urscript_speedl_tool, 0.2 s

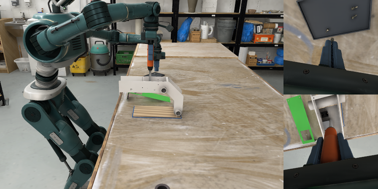R 42 273 1095, -1 100 0, -4 0 -100, 29. L 105 495 1619, 1 99 -12, 93 4 36, 2. Base. Camera 560, 0 39 92, 100 0 0

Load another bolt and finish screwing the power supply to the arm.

speedl(in_tool([-0.002, 0.000, 0.002, 0.00, 0.00, 0.00]), a=5) # right
rq_move(254) # right
speedl(in_tool([-0.105, -0.082, -0.038, 0.07, -0.40, 1.17]), a=5) # left
rq_move(255) # left
set_base([0.000, 0.000, 0.00])
